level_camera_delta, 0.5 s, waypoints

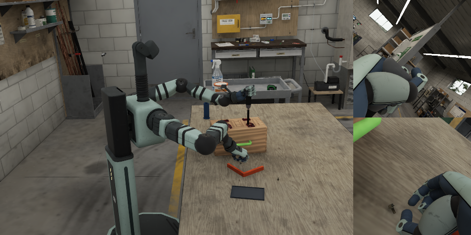R 292 869 1655, 4 96 29, 99 0 -13, 2, tips 15 29 91, 15 50 92, 6 36 63, -8 34 56. L 378 525 1789, 32 -29 -90, -89 23 -39, 0, tips 33 -54 86, 16 -30 64, 5 -28 61, -7 -26 55. Base. Camera 892, -2 34 94, 100 5 0

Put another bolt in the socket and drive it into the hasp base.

R500500500500500500499t500500500i500500500m500500500r500500500 L502505499499500500500t496490494i500493478m501490484r501489487 B500500500
